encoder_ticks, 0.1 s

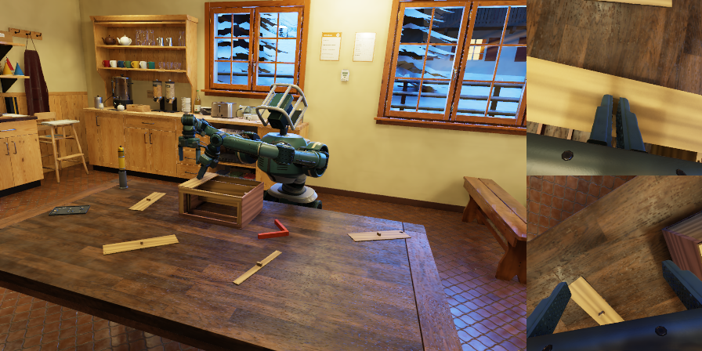R joints 147 71 -125 110 -67 102 -144, 371 -359 954, 0 1 -100, 0 100 1, 110. L joints 103 -4 -86 67 -77 71 -5, 483 -176 926, 11 -43 -89, -97 -24 0, 7. Torso joints 222. Base. Camera 1606 895 1369, -81 -52 -27, -55 83 5
3719,2851,622,3295,1281,3214,409,110,3218,2008,1068,2812,1169,2860,1994,7,222,0,0,2048

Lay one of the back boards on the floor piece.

3719,2851,622,3294,1282,3214,409,110,3214,2016,1068,2822,1171,2862,1990,0,222,0,0,2048
